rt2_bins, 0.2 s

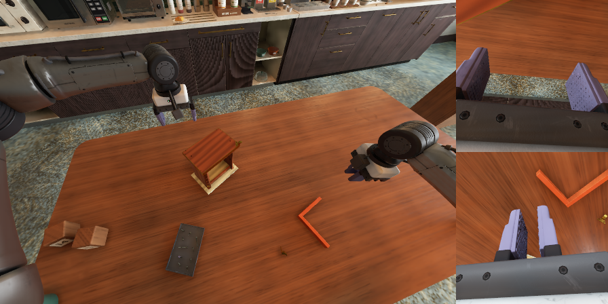R 565 -298 210, 0 1 -100, -96 -28 0, 17. L 563 303 292, 0 0 -100, -50 87 0, 94. Base. Head 17 55. Camera 232 23 654, 55 17 -82, 30 -96 0

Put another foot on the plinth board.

0 128 128 128 128 128 128 210 128 128 128 128 128 128 0 103 111 128 128 128
